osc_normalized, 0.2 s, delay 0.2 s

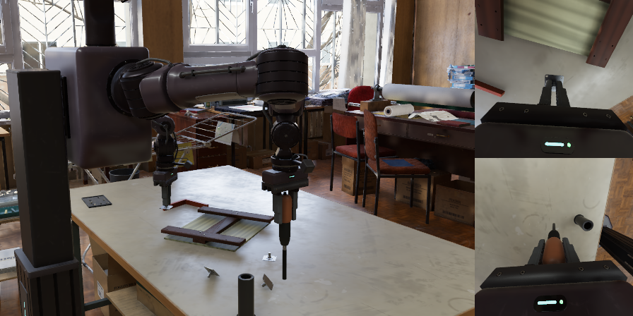R 398 -278 239, 1 -1 -100, -100 -4 -1, 34. L 421 443 92, 0 0 -100, -77 -64 0, 9. Base. Camera -374 -1238 651, 54 82 -21, 83 -55 0

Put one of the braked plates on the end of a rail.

[0.001, -0.002, -0.001, 0.000, 0.000, 0.000, 1.00, -0.079, -0.238, -0.004, -0.003, 0.000, -0.095, 1.00, 0.000, 0.000, 0.000]
